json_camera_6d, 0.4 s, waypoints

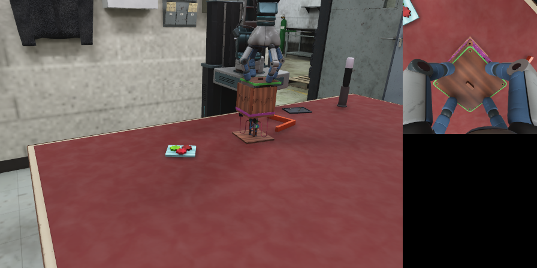R 202 -200 1050, -2 93 35, 93 -11 35, 80, tips 0 -49 157, 50 0 157, 0 49 157, -49 0 157. Base. Camera 1169, 2 -93 -36
{"arm": {"position": [0.202, -0.200, 1.050], "rotation": [-0.368, -0.338, 0.866, 0.929, -0.110, 0.352], "gripper": 0.080, "thumb": [0.000, -0.049, 0.157], "index": [0.050, 0.000, 0.157], "middle": [0.000, 0.049, 0.157], "ring": [-0.049, 0.000, 0.157]}, "base": [0.000, 0.000, 0.000]}

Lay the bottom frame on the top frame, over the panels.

{"arm": {"position": [0.193, -0.194, 1.056], "rotation": [-0.376, -0.335, 0.864, 0.926, -0.105, 0.362], "gripper": 0.065, "thumb": [0.000, -0.041, 0.156], "index": [0.037, 0.000, 0.155], "middle": [0.000, 0.037, 0.155], "ring": [-0.038, 0.000, 0.155]}, "base": [0.000, 0.000, 0.000]}
